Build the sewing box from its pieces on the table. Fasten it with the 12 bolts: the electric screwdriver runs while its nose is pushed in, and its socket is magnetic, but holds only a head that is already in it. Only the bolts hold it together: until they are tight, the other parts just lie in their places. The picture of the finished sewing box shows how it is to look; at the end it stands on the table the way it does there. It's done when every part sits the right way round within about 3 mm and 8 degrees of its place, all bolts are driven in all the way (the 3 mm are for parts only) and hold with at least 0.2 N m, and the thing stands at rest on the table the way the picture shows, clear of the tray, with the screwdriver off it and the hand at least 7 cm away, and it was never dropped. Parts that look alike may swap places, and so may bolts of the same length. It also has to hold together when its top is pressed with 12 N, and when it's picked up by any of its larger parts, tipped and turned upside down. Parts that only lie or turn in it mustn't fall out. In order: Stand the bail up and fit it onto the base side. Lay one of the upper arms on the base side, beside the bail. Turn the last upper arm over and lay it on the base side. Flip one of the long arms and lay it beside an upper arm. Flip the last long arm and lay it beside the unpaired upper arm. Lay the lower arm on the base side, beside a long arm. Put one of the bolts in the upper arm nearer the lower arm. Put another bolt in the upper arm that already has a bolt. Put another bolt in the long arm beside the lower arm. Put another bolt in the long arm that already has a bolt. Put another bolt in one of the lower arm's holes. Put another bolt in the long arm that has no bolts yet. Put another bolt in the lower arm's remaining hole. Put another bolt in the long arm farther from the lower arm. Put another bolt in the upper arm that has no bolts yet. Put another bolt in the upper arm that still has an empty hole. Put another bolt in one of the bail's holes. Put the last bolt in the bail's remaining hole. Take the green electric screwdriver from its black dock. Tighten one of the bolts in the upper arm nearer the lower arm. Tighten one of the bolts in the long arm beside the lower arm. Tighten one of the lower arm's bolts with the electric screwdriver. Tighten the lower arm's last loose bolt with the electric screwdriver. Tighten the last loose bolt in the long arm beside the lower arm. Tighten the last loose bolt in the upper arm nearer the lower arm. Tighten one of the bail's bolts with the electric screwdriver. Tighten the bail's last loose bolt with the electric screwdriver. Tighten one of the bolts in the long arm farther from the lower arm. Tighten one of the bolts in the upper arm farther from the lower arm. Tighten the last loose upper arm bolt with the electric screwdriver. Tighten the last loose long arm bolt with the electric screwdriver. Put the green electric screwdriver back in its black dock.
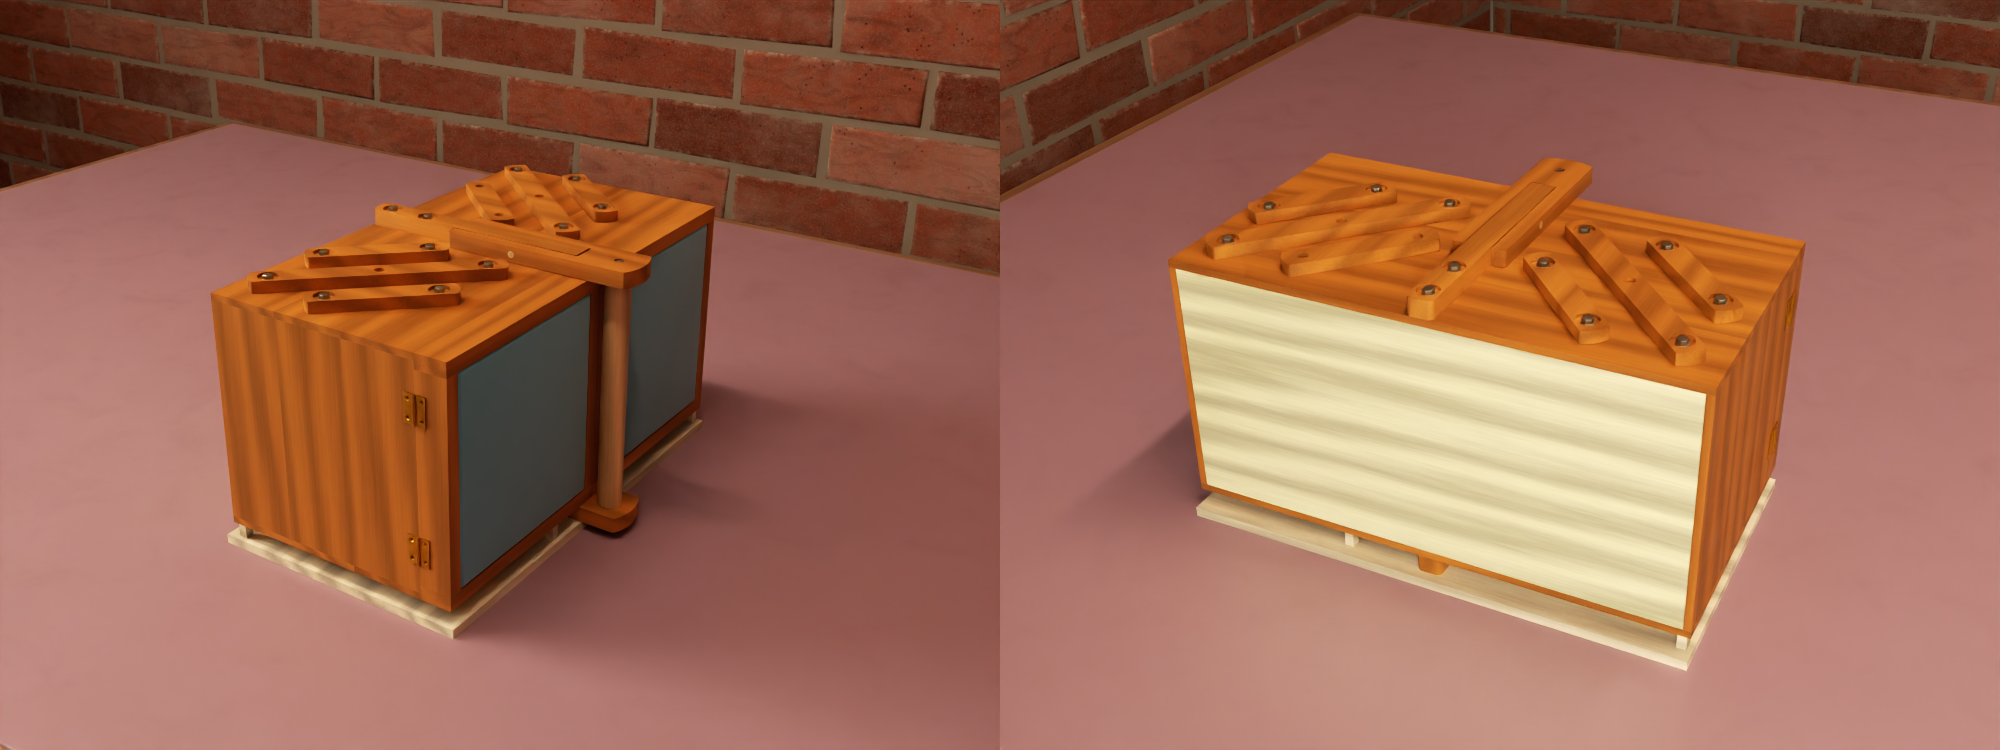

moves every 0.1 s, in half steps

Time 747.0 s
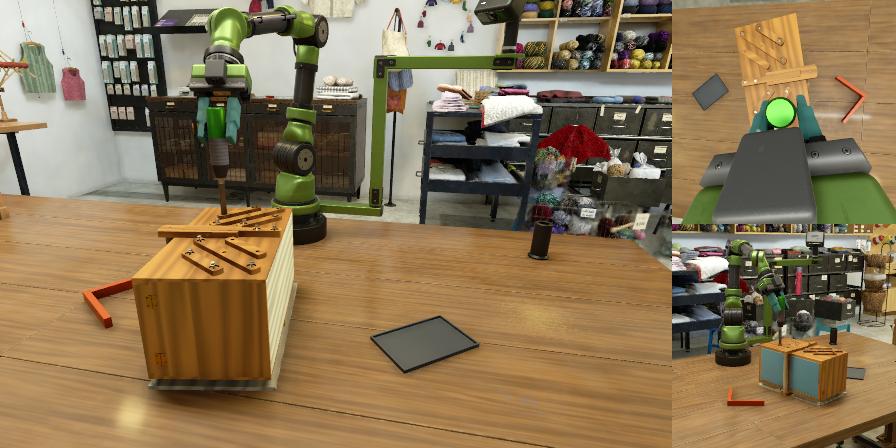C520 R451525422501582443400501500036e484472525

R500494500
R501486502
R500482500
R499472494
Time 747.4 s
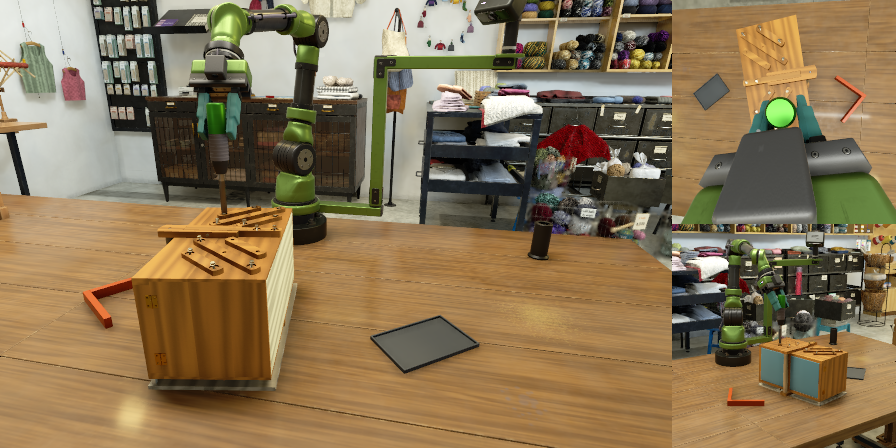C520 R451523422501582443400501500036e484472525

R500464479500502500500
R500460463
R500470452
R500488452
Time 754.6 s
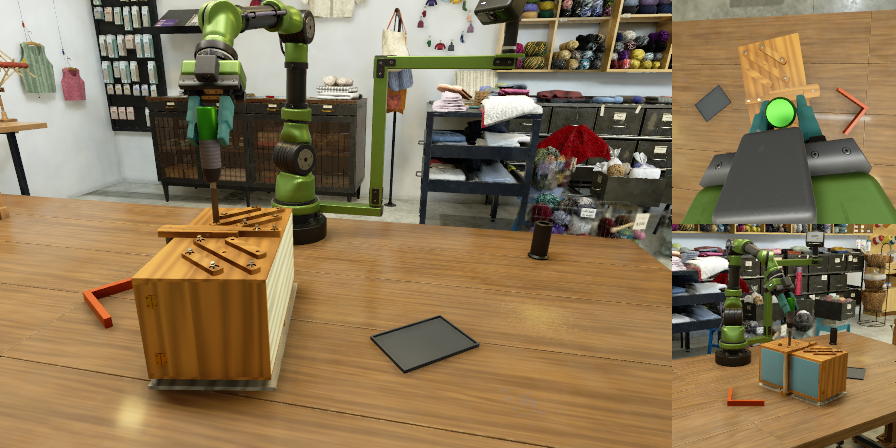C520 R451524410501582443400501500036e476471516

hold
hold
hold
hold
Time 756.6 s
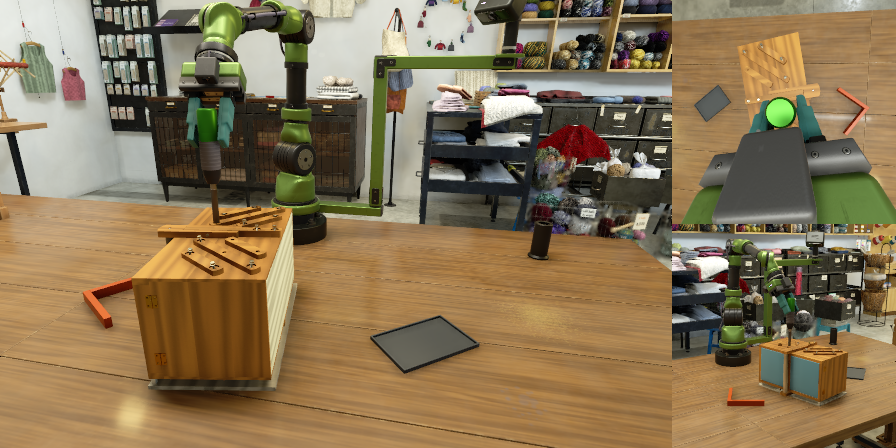C520 R451525410501582443400501500036e476471516

hold
hold
hold
hold
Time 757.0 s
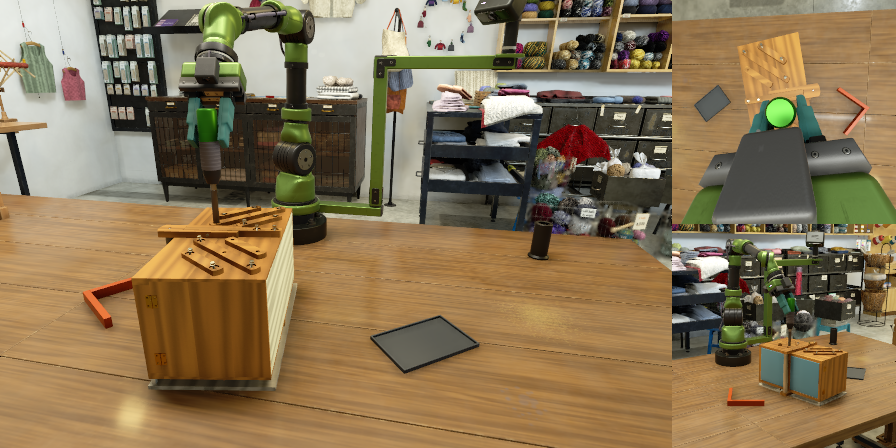C520 R451525410501582443400501500036e476471516

hold
R500510500
hold
hold
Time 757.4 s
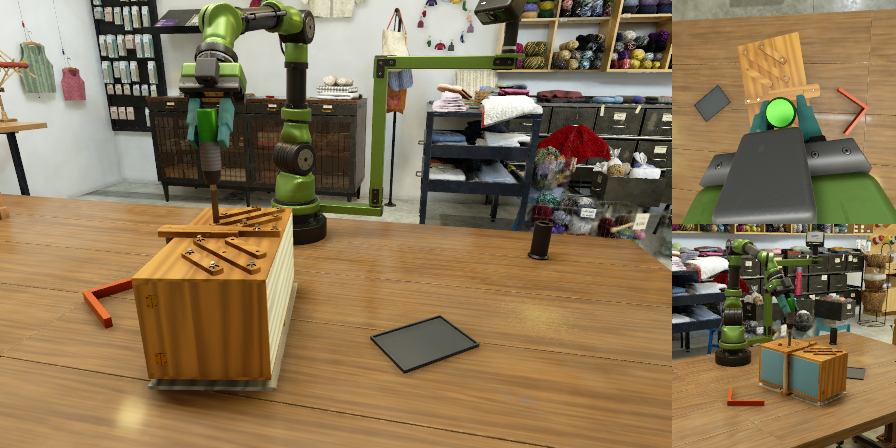C520 R451525410501582443400501500036e476471516

hold
hold
hold
R500508500500502500500
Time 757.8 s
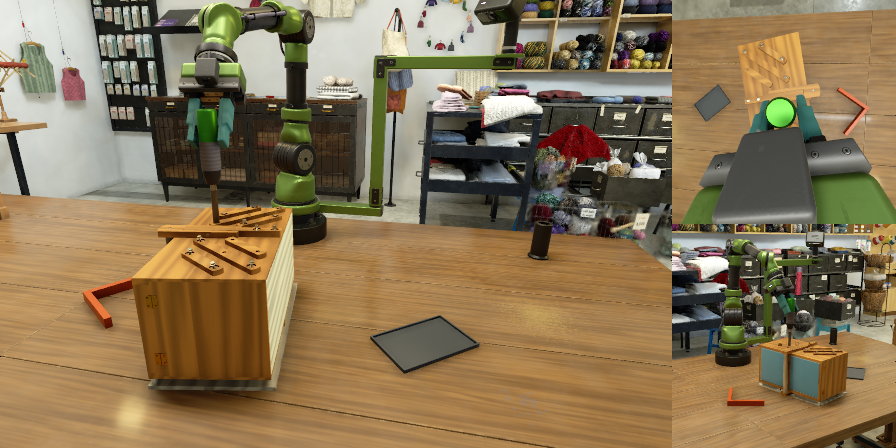C520 R451525410501582443400501500036e476471516

hold
hold
R500510500
hold
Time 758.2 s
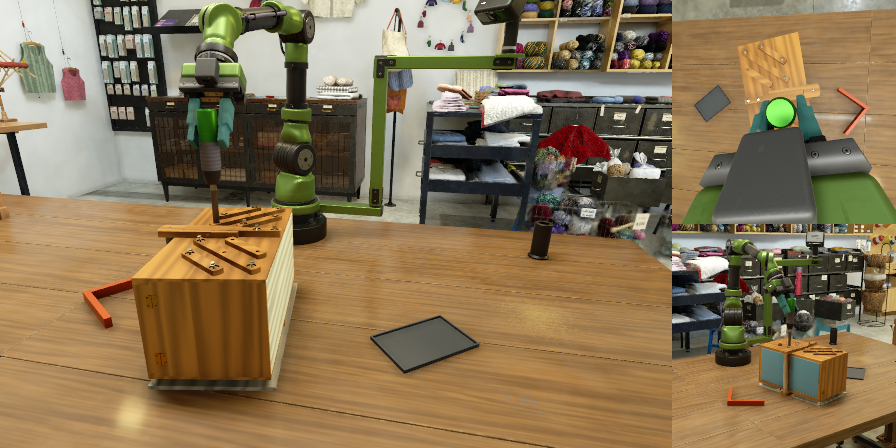C520 R451525410501582443400501500036e476471516

hold
hold
hold
hold
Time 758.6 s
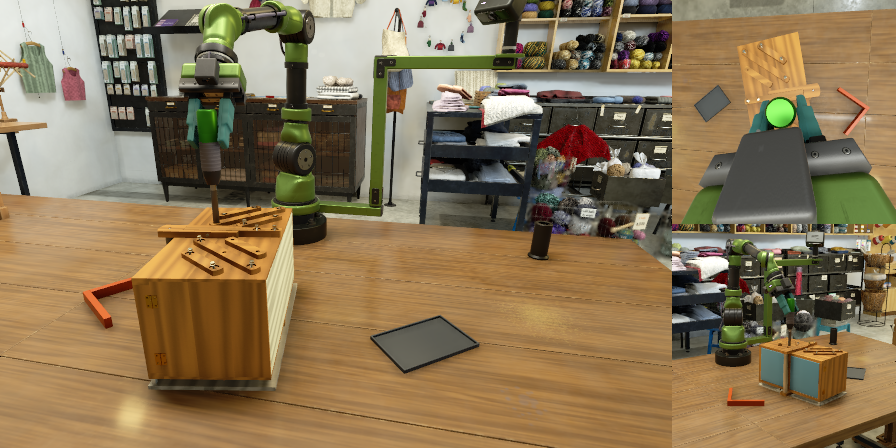C520 R451525410501582443400501501036e476471516

hold
hold
hold
hold
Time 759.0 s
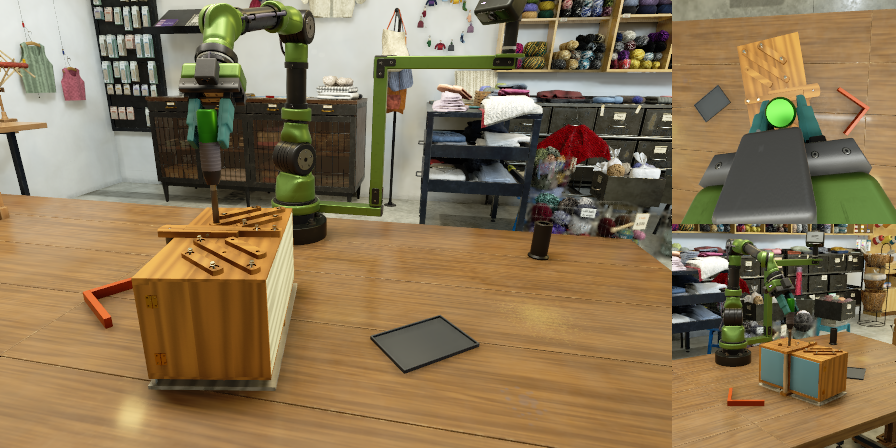C520 R451525410501582443400501501036e476471516

hold
hold
hold
hold
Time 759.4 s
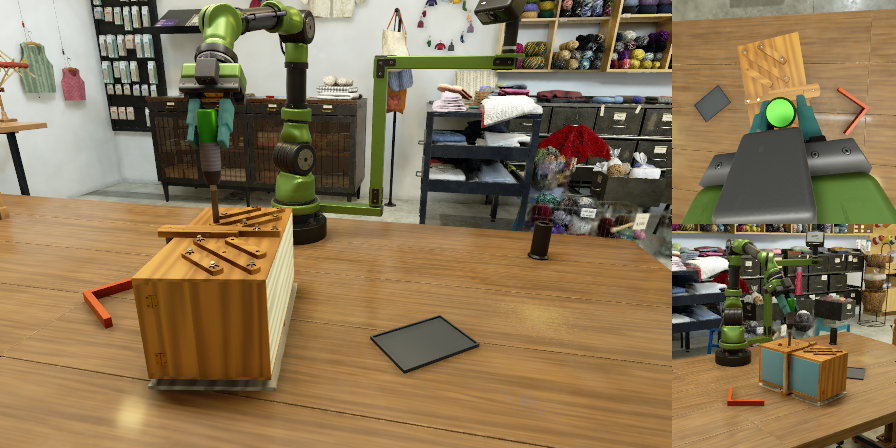C520 R451525410501582443400501501036e476471516

hold
hold
R500502500
R500492500
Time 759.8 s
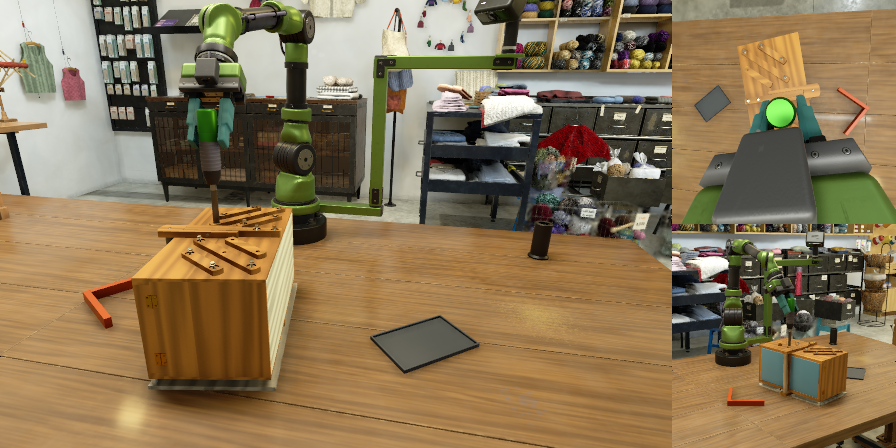C520 R451525410501582443400501501036e476471516

R501486502
R501482502
R510470501
R524460498
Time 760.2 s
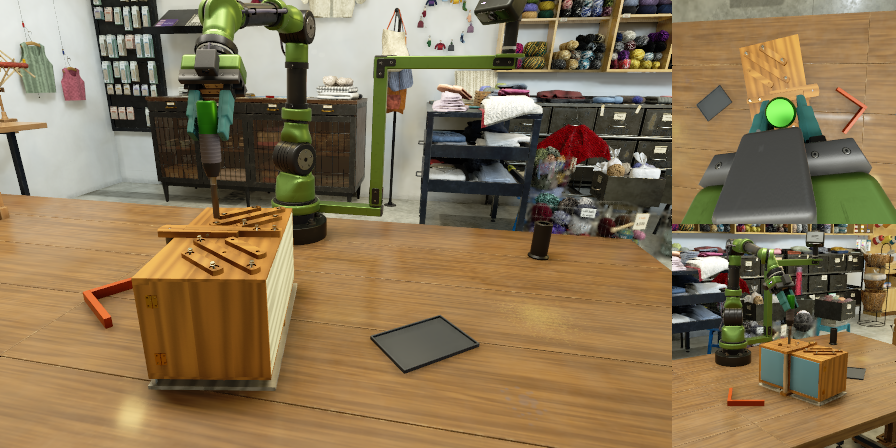C520 R452521410501582443400501501036e477471516

R541462495
R550474494
R541492495500502500500
R529508497
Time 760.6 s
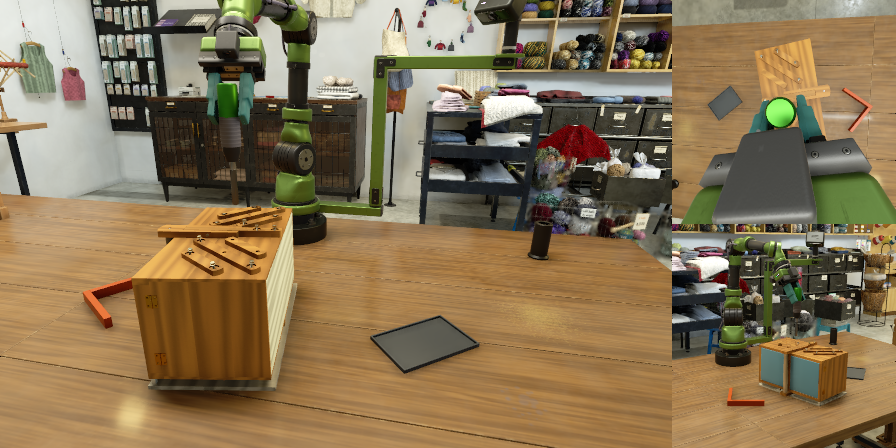C520 R461516409500582443400501501036e478471517

R515512498
hold
hold
hold
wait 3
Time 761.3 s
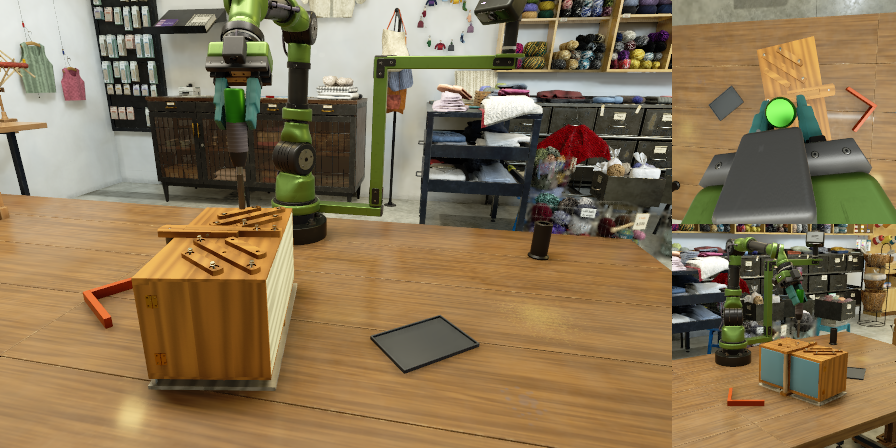C520 R462517409500582443400501501036e478471518

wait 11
R501504502
R504514502
R504518502
R503516501
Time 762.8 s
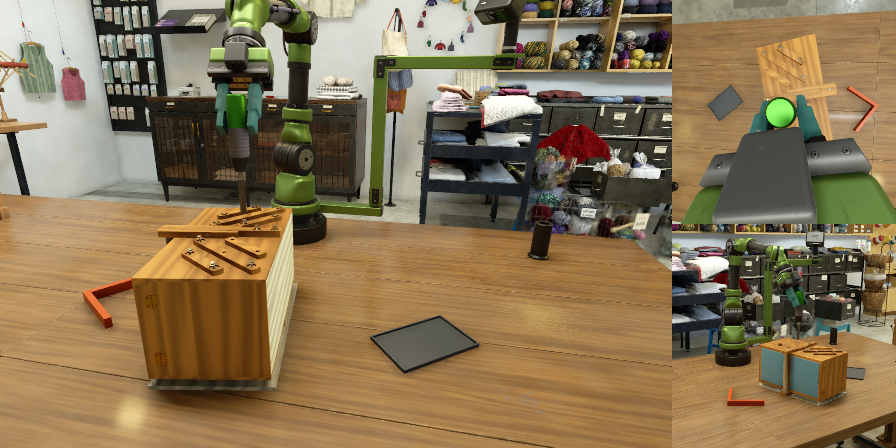C520 R463520409500582443400501501036e479471518

R500512500
R500508500
R498506501
R497502499
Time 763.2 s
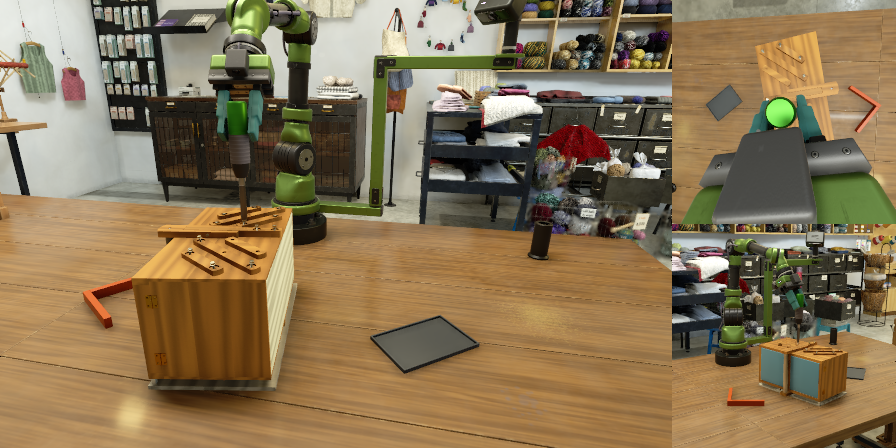C520 R463522409500582443400501501036e478471518

R496502498
R496504498
hold
R500502500
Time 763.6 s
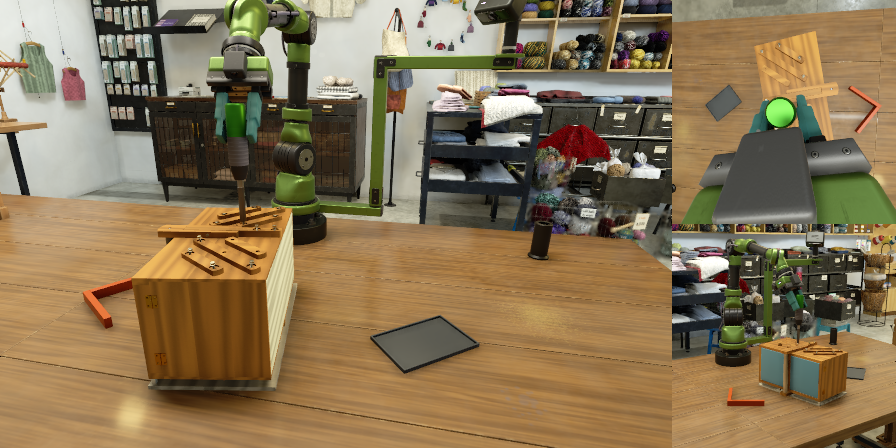C520 R462523409500582443400501501036e478471517

R500506500
R500508500
R500510500
hold
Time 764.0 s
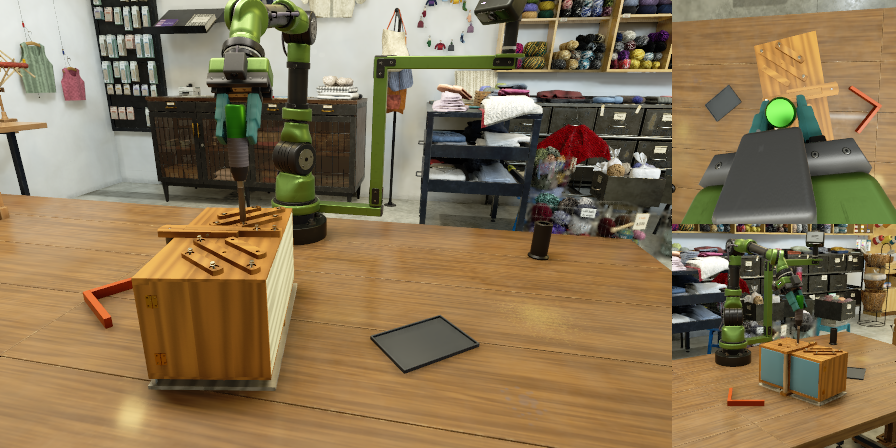C520 R462523409500582443400501501036e478471517

R501508502
hold
R500508500
hold
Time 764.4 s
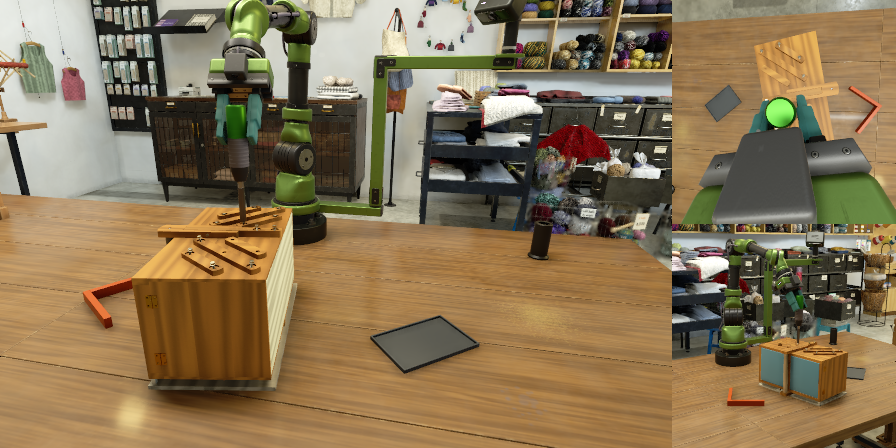C520 R463523409500582443400501501036e478471518

hold
hold
hold
hold
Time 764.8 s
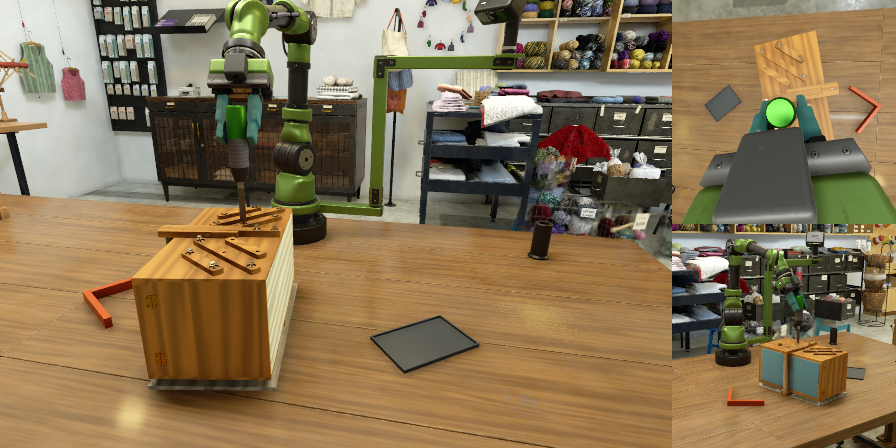C520 R463524409500582443400501501036e478471517

hold
R500508500
hold
hold
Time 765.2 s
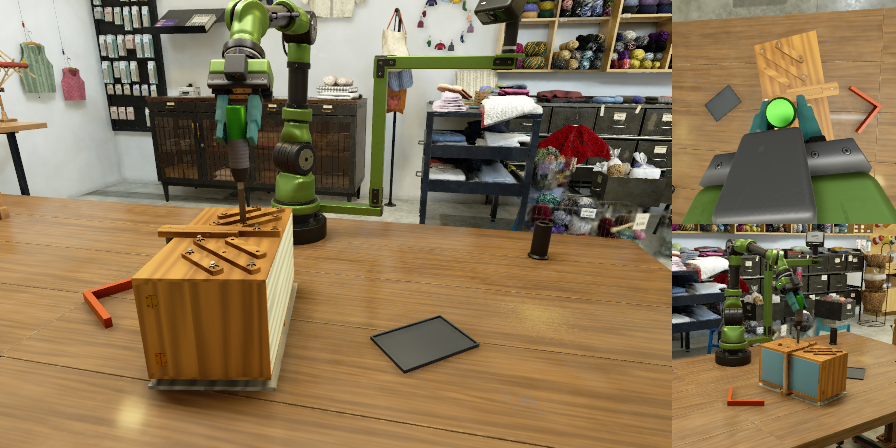C520 R463524409500582443400501501036e478471517

R500508500
hold
hold
R500508500
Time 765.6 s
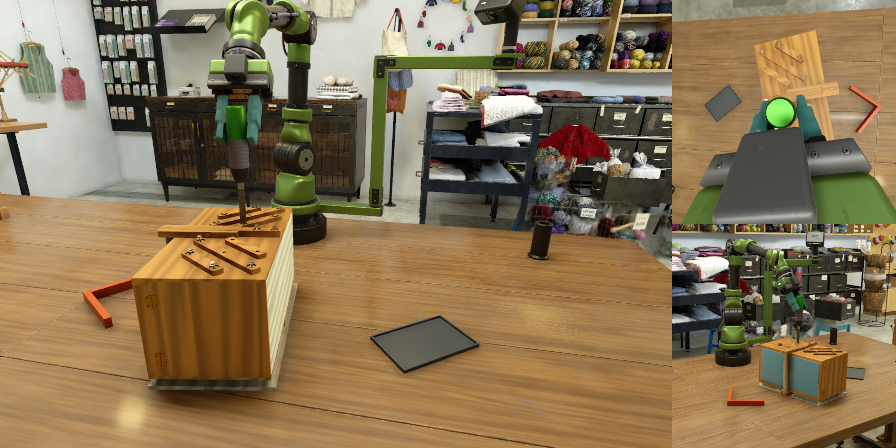C520 R463524409500582443400501501036e478471517

R500510500
hold
hold
hold
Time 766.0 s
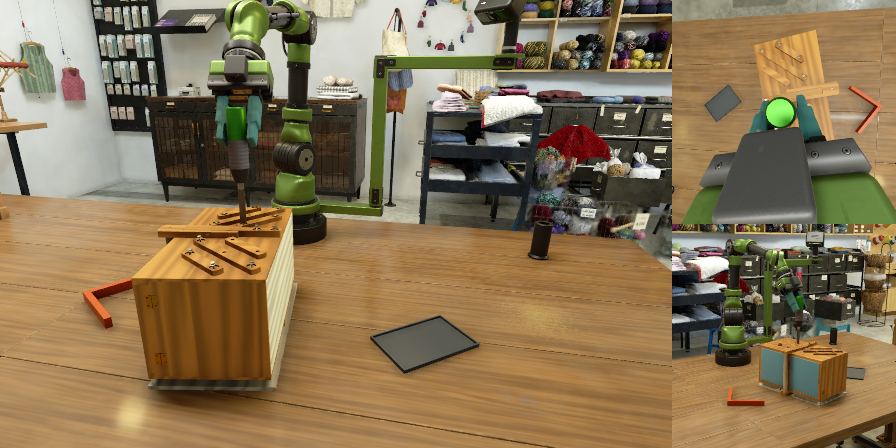C520 R463524409500582443400501501036e478471517

hold
hold
hold
hold
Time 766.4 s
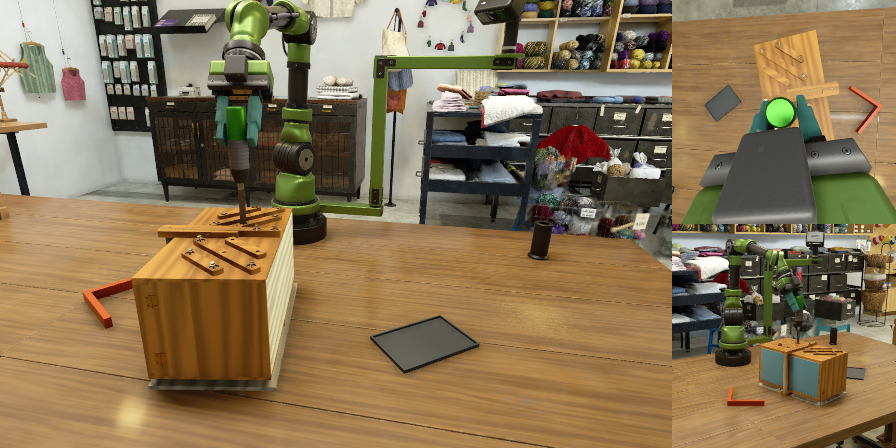C520 R463524409500582443400501501036e478471517

hold
R500508500
hold
R500510500
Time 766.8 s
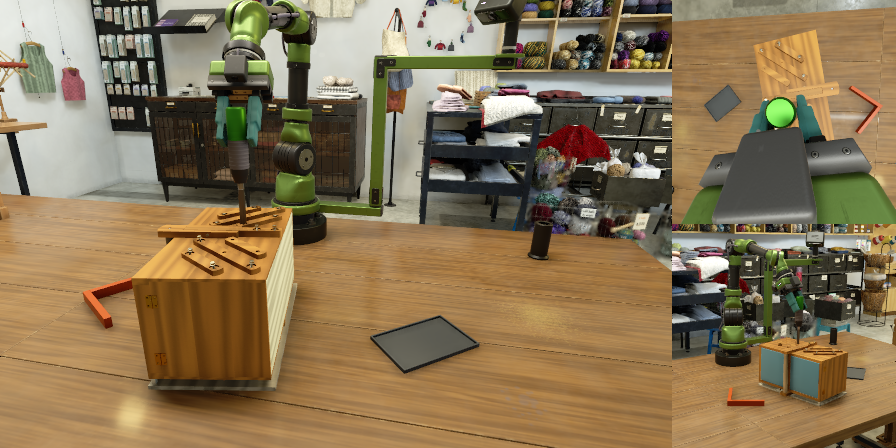C520 R463524409500582443400501501036e478471517

R500512500
hold
hold
R500510500
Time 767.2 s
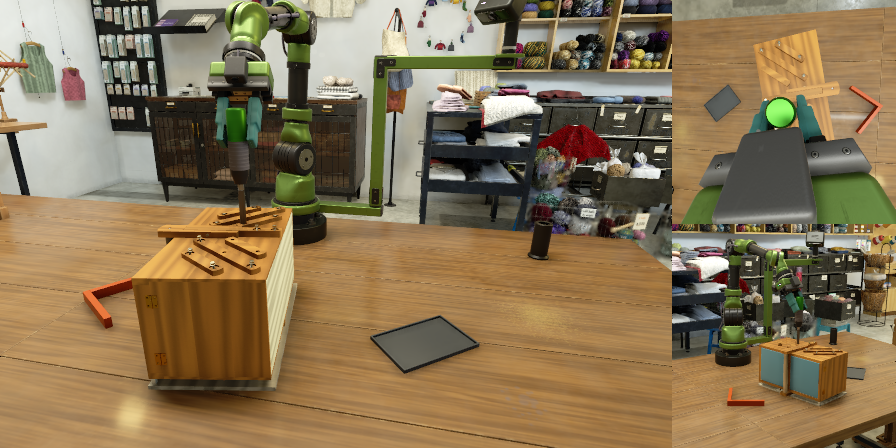C520 R463525409500582443400501501036e478471517

hold
hold
hold
hold
